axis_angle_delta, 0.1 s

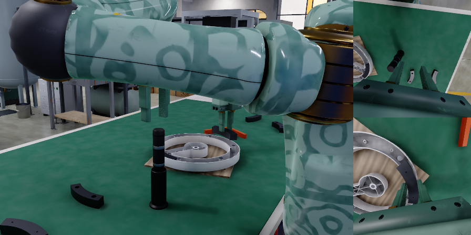R 483 -401 89, 0 1 -100, -41 -91 0, 28. L 411 141 262, 0 0 -100, 13 99 0, 42. Base. Camera 33 648 417, 52 -82 -25, -84 -54 1

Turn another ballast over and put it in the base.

right position: 0.0 0.1 -0.2; rotation: -0.48 -0.87 -0.12 0.1; gripper: 0.1
left position: 0.0 0.0 0.0; rotation: -0.98 0.15 -0.15 0.1
